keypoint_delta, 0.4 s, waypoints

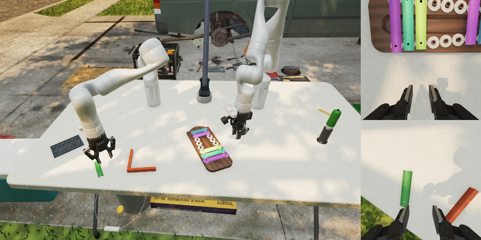R -364 710 640, 1 100 0, 80 -1 59, 43. L 251 707 773, -4 100 -1, -33 0 94, 30. Camera 790, -2 62 78, 100 3 0

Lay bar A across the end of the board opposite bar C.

R458513492494500507503501493 L500500501
